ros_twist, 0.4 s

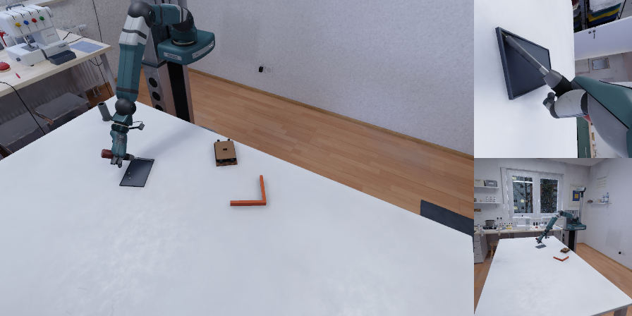R 190 -709 29, -36 -42 -83, 73 -68 2, 0, tips 35 65 102, 21 40 65, 5 40 64. Base. Camera 942 -1101 780, -31 63 -71, 89 46 2

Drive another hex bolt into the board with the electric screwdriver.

twist: {linear: {x: -0.010, y: 0.009, z: 0.001}, angular: {x: -0.06, y: -0.09, z: -0.07}}
gripper: {position: 0.000}
thumb: {thumb_x: 0.000, thumb_y: 0.000, thumb_z: 0.000}
index: {index_x: 0.000, index_y: 0.000, index_z: 0.000}
middle: {middle_x: 0.003, middle_y: 0.000, middle_z: -0.002}
cmd_vel: {linear: {x: 0.000, y: 0.000}, angular: {z: 0.000}}
